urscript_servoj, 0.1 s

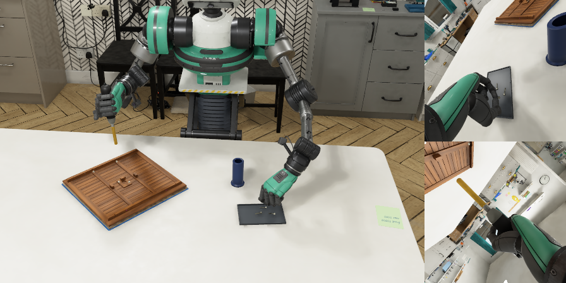R joints 21 32 -11 130 -21 -76 -49, 537 -359 290, 43 -90 -9, 88 44 -16, 0, tips 36 65 102, 20 37 70, 5 35 70, -9 29 69, -21 28 68. L joints 59 27 -32 50 72 -71 -57, 640 242 29, -3 0 -100, -55 84 2, 0, tips 18 -39 106, 20 -52 108, 7 -45 64, -10 -43 57, -22 -41 52. Torso joints 232. Base. Camera 1855 156 1027, -84 -7 -53, -9 100 0
servoj([0.3637, 0.5505, -0.1834, 2.2663, -0.3638, -1.3307, -0.8558]) # right
rq_move(255) # right
set_thumb([0.036, 0.065, 0.102]) # right
set_index([0.020, 0.037, 0.070]) # right
set_middle([0.005, 0.035, 0.070]) # right
set_ring([-0.009, 0.029, 0.069]) # right
set_little([-0.021, 0.028, 0.068]) # right
servoj([1.0253, 0.4769, -0.5619, 0.8748, 1.2527, -1.2449, -0.9976]) # left
rq_move(255) # left
set_thumb([0.018, -0.039, 0.106]) # left
set_index([0.020, -0.052, 0.108]) # left
set_middle([0.007, -0.045, 0.064]) # left
set_ring([-0.010, -0.043, 0.057]) # left
set_little([-0.022, -0.041, 0.052]) # left
set_torso([0.232])
set_base([0.000, 0.000, 0.0000])

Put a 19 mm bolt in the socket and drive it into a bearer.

servoj([0.4468, 0.4054, -0.3058, 2.2754, -0.5635, -1.4928, -0.7621]) # right
set_thumb([0.034, 0.071, 0.098]) # right
set_index([0.020, 0.045, 0.053]) # right
set_middle([0.005, 0.044, 0.053]) # right
set_ring([-0.011, 0.041, 0.047]) # right
set_little([-0.023, 0.040, 0.044]) # right
servoj([1.0266, 0.4852, -0.5650, 0.9365, 1.2383, -1.2825, -0.8772]) # left
set_thumb([0.018, -0.042, 0.105]) # left
set_index([0.020, -0.048, 0.105]) # left
set_ring([-0.010, -0.042, 0.056]) # left
set_little([-0.021, -0.040, 0.052]) # left
